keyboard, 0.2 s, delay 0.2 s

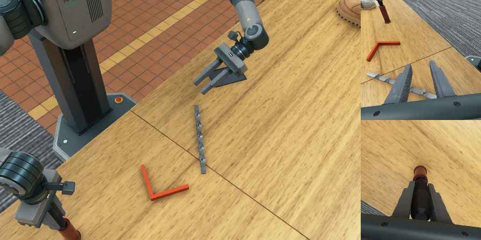R -327 862 327, 0 100 0, -19 0 -98, 28. L 77 859 816, -74 53 -42, -50 -2 87, 39. Base. Camera 1020, 0 79 61, 100 0 0

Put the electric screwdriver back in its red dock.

R> x8
